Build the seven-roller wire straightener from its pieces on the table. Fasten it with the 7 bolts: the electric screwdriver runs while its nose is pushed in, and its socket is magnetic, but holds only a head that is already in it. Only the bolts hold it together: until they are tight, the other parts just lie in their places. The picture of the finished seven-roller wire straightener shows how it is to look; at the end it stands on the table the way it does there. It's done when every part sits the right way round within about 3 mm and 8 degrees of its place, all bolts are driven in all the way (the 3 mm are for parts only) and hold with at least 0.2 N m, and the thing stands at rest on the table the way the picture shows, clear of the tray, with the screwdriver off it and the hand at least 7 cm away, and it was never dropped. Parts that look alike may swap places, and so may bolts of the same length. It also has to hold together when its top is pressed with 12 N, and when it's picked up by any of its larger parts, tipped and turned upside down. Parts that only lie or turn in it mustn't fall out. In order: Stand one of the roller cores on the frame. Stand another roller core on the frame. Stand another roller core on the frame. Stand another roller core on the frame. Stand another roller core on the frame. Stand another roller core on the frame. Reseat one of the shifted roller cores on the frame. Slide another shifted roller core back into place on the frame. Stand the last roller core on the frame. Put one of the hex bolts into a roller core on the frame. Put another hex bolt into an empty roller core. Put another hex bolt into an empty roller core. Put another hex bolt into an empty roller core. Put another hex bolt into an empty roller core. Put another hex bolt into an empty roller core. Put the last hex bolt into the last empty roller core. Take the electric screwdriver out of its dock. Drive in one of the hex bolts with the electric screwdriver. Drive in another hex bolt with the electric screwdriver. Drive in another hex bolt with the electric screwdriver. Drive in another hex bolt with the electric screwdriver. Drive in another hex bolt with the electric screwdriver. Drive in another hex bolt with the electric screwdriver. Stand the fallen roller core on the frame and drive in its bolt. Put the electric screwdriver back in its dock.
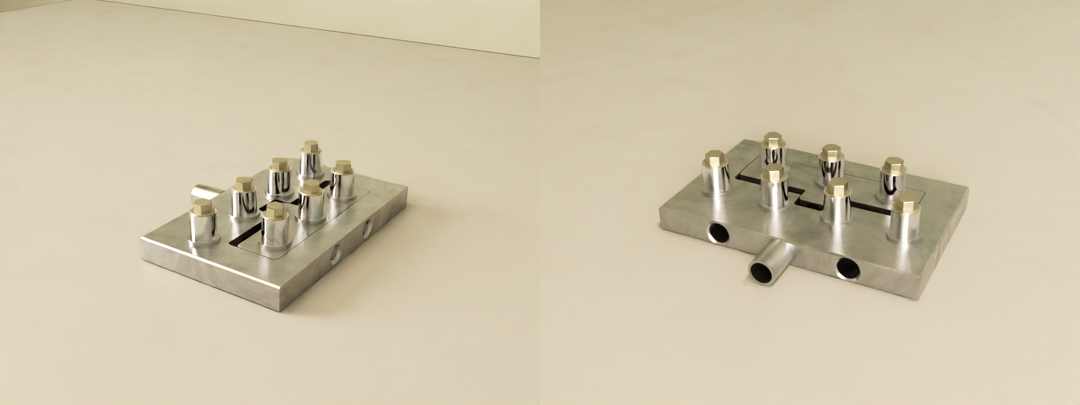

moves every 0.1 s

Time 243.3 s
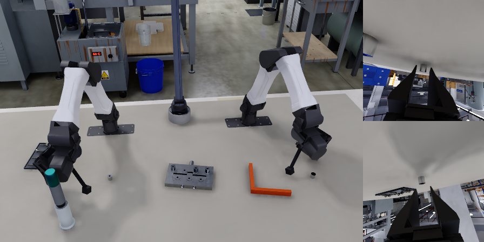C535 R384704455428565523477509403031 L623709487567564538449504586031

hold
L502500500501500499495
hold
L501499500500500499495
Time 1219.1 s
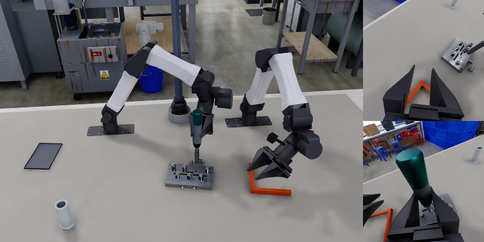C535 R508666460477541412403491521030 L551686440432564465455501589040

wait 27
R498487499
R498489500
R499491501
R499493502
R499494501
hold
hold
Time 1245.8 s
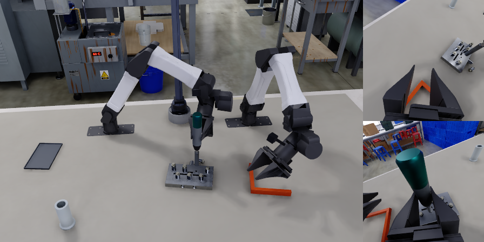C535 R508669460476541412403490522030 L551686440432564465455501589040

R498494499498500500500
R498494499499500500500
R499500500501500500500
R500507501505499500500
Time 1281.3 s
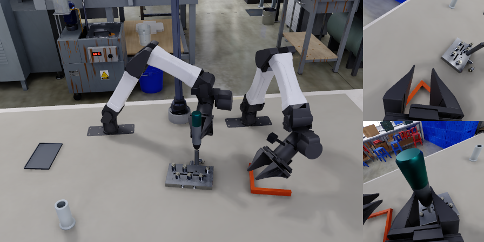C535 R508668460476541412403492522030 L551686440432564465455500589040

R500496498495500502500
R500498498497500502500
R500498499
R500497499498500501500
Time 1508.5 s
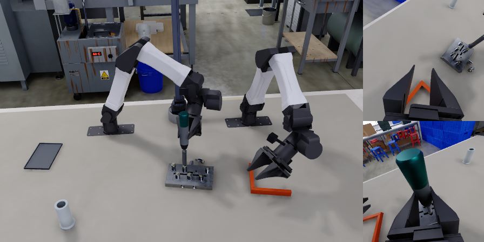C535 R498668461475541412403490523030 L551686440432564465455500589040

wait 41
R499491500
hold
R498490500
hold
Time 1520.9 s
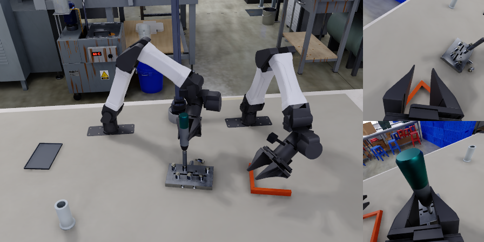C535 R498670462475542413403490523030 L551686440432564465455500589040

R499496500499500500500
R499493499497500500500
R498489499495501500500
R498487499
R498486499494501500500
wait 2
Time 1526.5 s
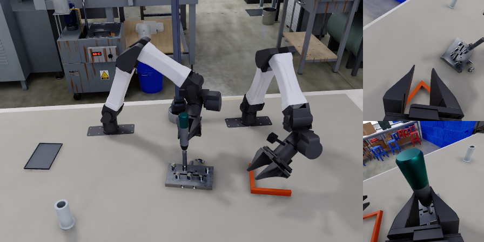C535 R497670462475542413403490523030 L551686440432564465455500589040

R499495498497500501500
R499498499499500501500
R499503501502500500500
R499509502505500500500
R500516503508499500500
R500521504511499500500
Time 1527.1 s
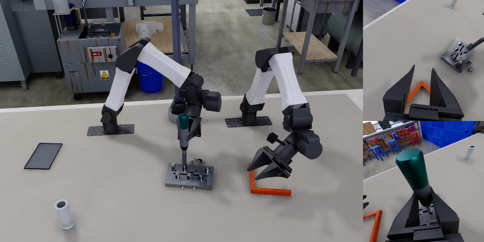C535 R497671462474542413403489523030 L551686440432564465455500589040

R501521504
R501520504
R501518504
R501517503509499500500
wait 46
R501517503
R501518503
R502519503
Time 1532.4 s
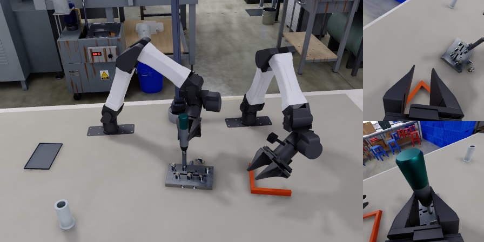C535 R497671462474543413403489523030 L551686440432564465455500589040

R502520503510499501500
R502521503
hold
R501521504
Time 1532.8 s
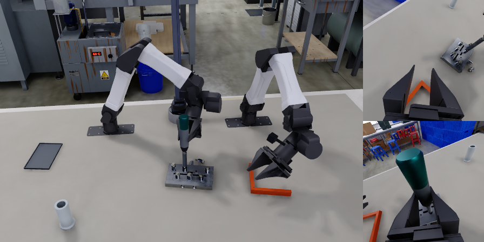C535 R497672461474543413403489523030 L551686440432564465455500589040

hold
hold
hold
R501521504
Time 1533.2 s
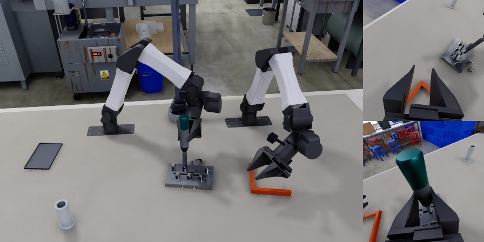C535 R497672461474543413403489523030 L551686440432564465455500589040

hold
hold
R500521503
hold
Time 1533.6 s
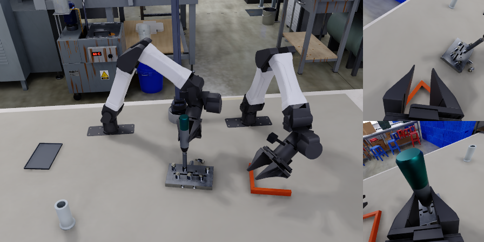C535 R497672461474543413403489523030 L551686440432564465455500589040

R500521504
hold
R501521504
hold
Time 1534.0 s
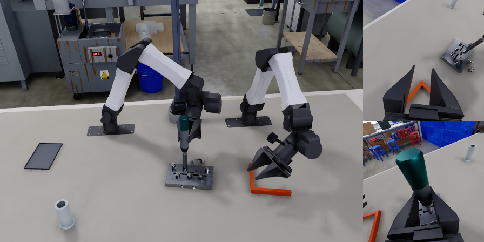C535 R497672461474543413403489523030 L551686440432564465455500589040

hold
hold
R500521504
hold
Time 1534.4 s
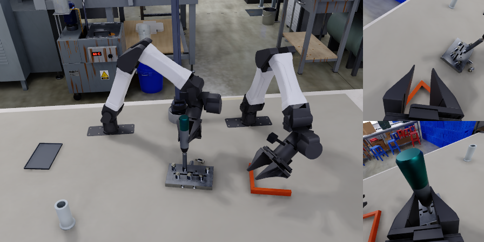C535 R497673461474543413403489523030 L551686440432564465455500589040

hold
R501521504
hold
R501521504
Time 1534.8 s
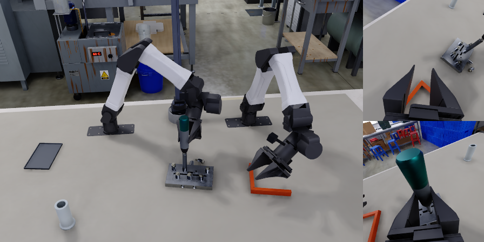C535 R498673461474543413403489523030 L551686440432564465455500589040

R500521504
R500521504
R500521504
R500521504511499500500
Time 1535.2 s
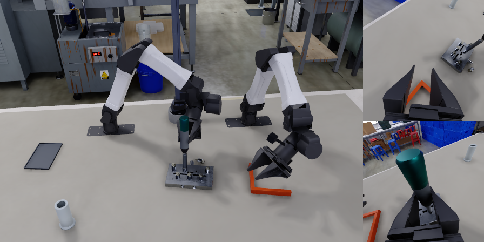C535 R497673461474543413403489523030 L551686440432564465455500589040

hold
hold
R501522504
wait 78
R500522504
hold
hold
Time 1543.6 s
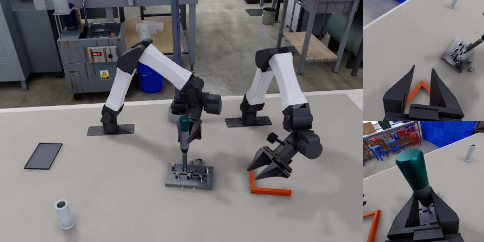C535 R497674461474543413403489523030 L551686440432564465455500589040

hold
R501521504
R501519504510499500500
R501516503509499500500
R500512502507499500500
R500508501505499500500
R500504500503499500500
R500500500501500501500
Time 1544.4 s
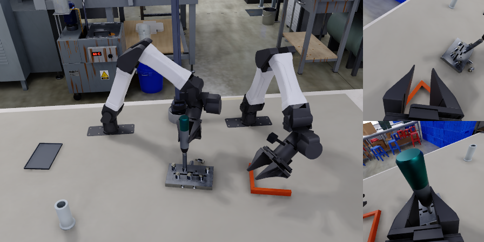C535 R497673461475542413403489523030 L551686440432564465455500589040

R500496499499500501500
R500493499498500501500
R499489498496501501500
R499484498495501501500
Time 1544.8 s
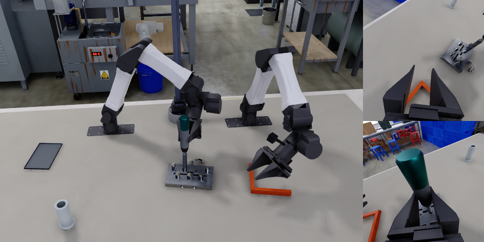C535 R498672461475542413403489523030 L551686440432564465455500589040

R498479498
R497474499
R497470499
R497469499
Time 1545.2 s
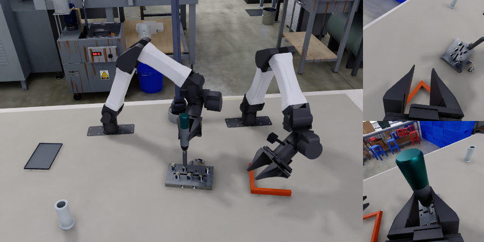C535 R498669461475543413403490523030 L551686440432564465455500589040

R496470499
R492472500
R487474500493502502500
R478479501493503501500
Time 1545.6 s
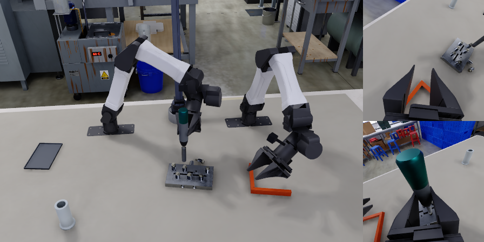C535 R497664461475542413403490523030 L551686440432564465455500589040

R469486502493505501500
R468491502
R474494501493505500500
R484494500
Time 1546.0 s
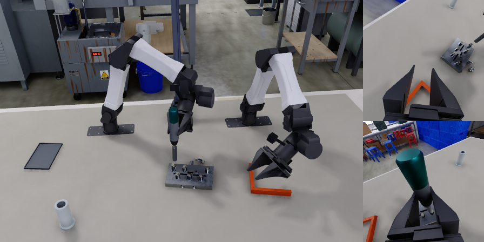C535 R488665462471542414404489527030 L551686440432564465455500589040

R492492499
hold
hold
hold
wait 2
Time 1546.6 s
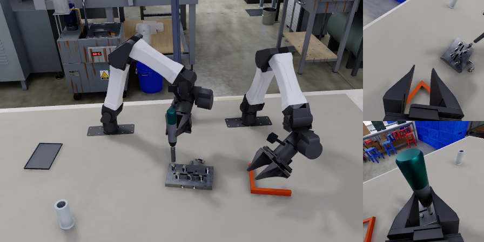C535 R487666462470542414405490528030 L551686440432564465455500589040

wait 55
R499488498
R499490498
R499492498
R499495498
R499496498
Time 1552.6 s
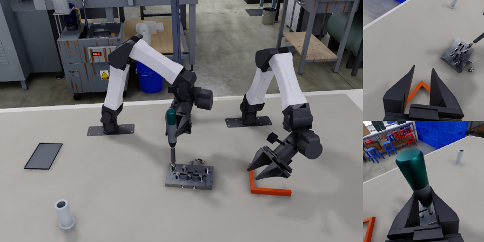C535 R487667462471542414404490528030 L551686440432564465455500589040

R500496498
R500495498
hold
hold
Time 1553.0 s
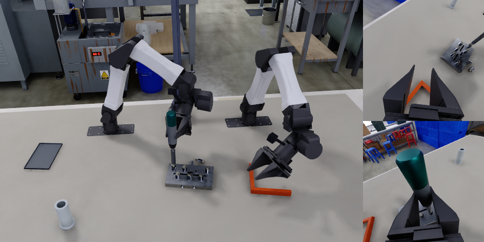C535 R487668462471542414404490528030 L551686440432564465455500589040

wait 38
R499489498
R498488499
hold
R497487499
R497488499
R498489499
R499490498
R499492498494501501500
R500494498496501501500
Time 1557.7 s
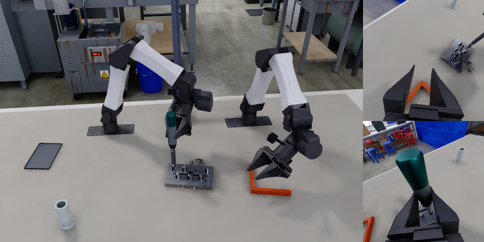C535 R487669462471542414404490528030 L551686440432564465455500589040

R500497499497500501500
R500498500498500501500
hold
R499497501
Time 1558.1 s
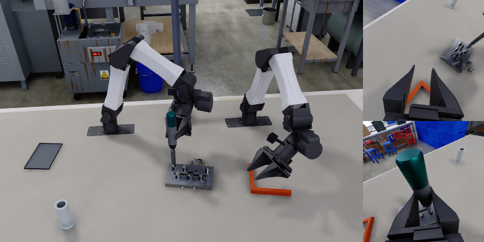C535 R487669462470542414405490528030 L551686440432564465455500589040

R498496501
R498496501499500500500
R497496501
R498500502502500500500
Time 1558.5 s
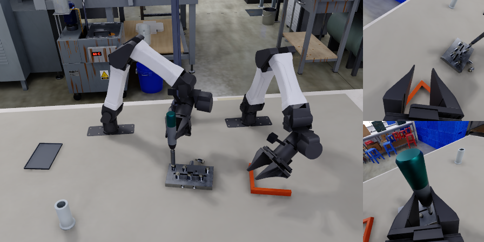C535 R487669463470542414405490528030 L551686440432564465455500589040

R499506503504500499500
R500513504507499499500
R501519505510499499500
R502520505511499499500
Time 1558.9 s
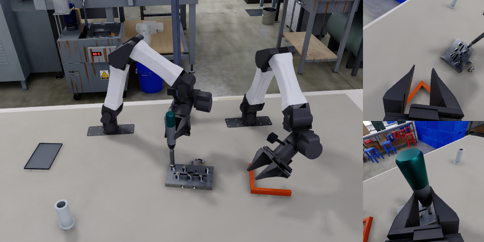C535 R486670463470543415405488528030 L551686440432564465455500589040

R503519504
R503518503
hold
R503515502507500497500
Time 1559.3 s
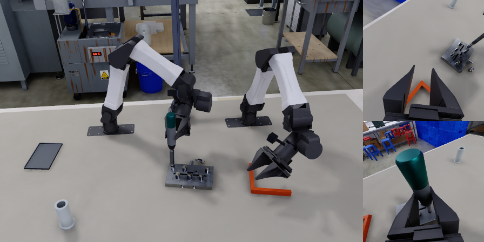C535 R487671463470545416405487527030 L551686440432564465455500589040

R503515502
R503515502506500498500
hold
hold
hold
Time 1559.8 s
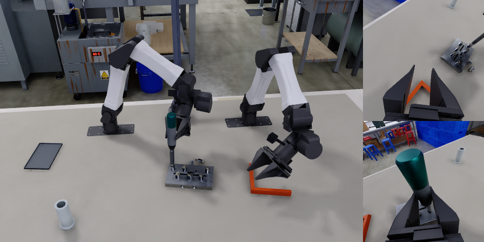C535 R487671463470544415405486527030 L551686440432564465455500589040

hold
hold
hold
hold
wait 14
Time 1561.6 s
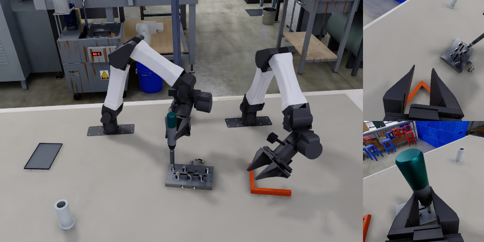C535 R487671463470544415405486527030 L551686440432564465455500589040

hold
hold
hold
hold
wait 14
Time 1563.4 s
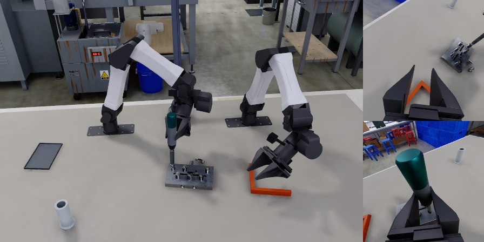C535 R487671463470544415405486527030 L551686440432564465455500589040

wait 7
R502513502506500497500
R502510502505500497500
R502507501503500497500
R502502500501500497500
R501499500500501497500
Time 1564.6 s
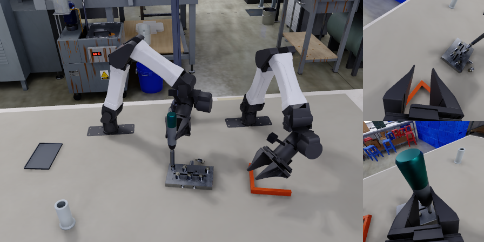C535 R487670463470543415405487527030 L551686440432564465455500589040

R500495499498501498500
R500491499496501498500
R499487498494501499500
R499485498493501499500
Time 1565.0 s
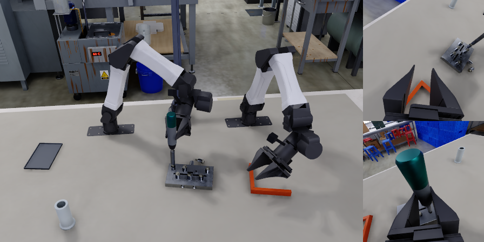C535 R487670463470543415404489527030 L551686440432564465455500589040

R499483498492501500500
hold
hold
hold
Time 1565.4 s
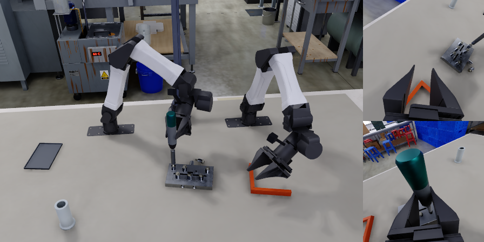C535 R487669463471543415404490528030 L551686440432564465455500589040

hold
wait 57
R498487498493500501500
hold
hold
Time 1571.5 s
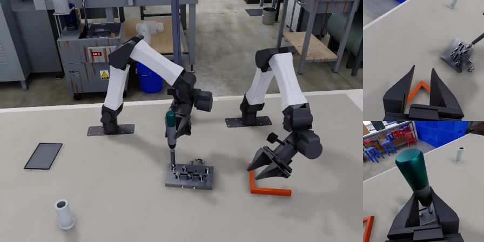C535 R487669463471543415404490528030 L551686440432564465455500589040

R499487497
hold
R498488496
R498488496
R498489497
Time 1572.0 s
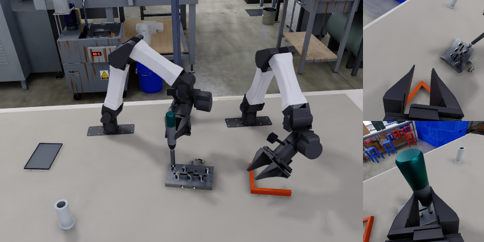C535 R487669463471543414404491528030 L551686440432564465455500589040

R499491497494500501500
R499493498495500501500
R500494499496500501500
R500496499497500501500
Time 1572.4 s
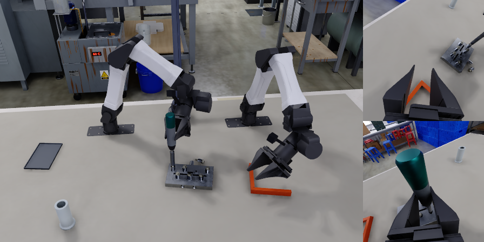C535 R487670463471543414404490528030 L551686440432564465455500589040

R500497500498500502500
R499500500499500502500
R500503500501500502500
R500506501502500502500
R501510501504500502500
R501513502506499502500
R501517502507499501500
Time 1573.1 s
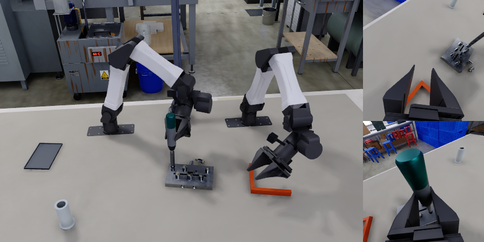C535 R487671463470543415405489528030 L551686440432564465455500589040

R501519503509499501500
R501522503510499501500
R502522503
R501523504511499501500
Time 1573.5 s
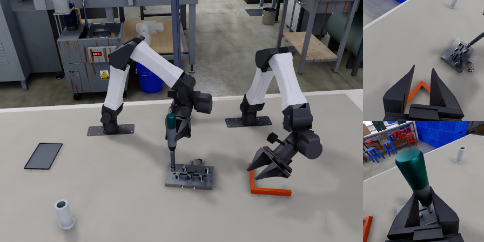C535 R487672462470543415405489528030 L551686440432564465455500589040

hold
hold
R500521504
hold
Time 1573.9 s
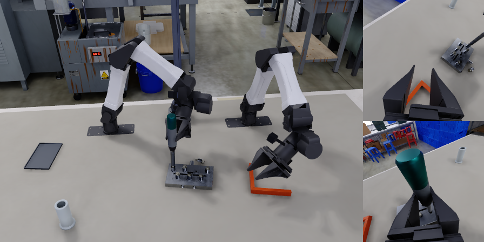C535 R487672463470543415405488528030 L551686440432564465455500589040

hold
R501522504
hold
hold
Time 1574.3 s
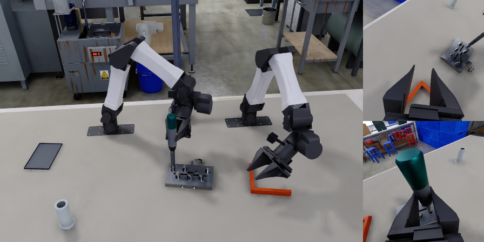C535 R487672463470542414405488528030 L551686440432564465455500589040

R500522503
R500523504
hold
hold
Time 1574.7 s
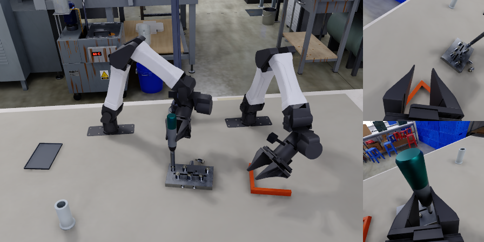C535 R487672462470541414405488528030 L551686440432564465455500589040

hold
R500524504
hold
hold
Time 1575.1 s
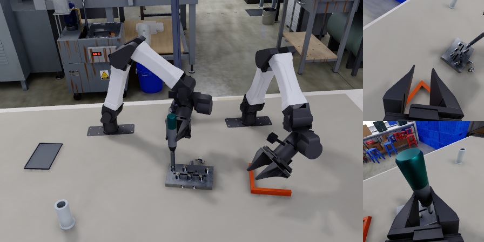C535 R487672462470541414405488528030 L551686440432564465455500589040

hold
R500525504
hold
hold
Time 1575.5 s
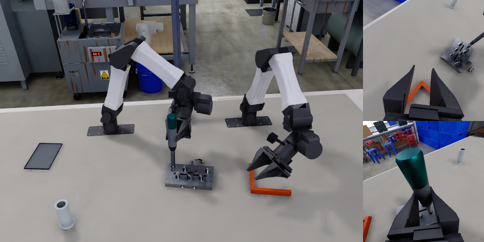C535 R487672462470541414405488528030 L551686440432564465455500589040

R500525504
hold
hold
R500526504
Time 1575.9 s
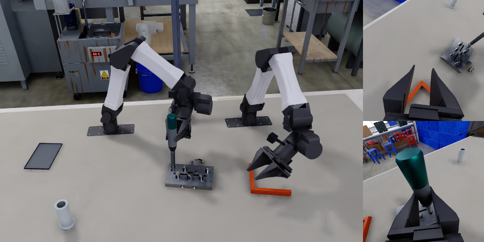C535 R487672462470541414405488528030 L551686440432564465455500589040

R500526504513500499500
hold
hold
R500527505
